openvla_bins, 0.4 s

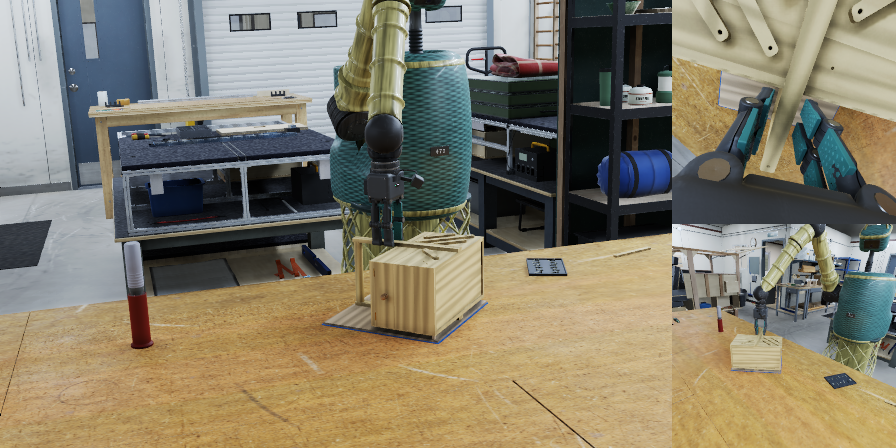R 117 26 1850, 5 97 23, -52 22 -83, 34. Base. Camera 626, -5 -97 -22

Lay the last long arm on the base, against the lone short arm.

128 123 127 128 128 128 62 128 128 128
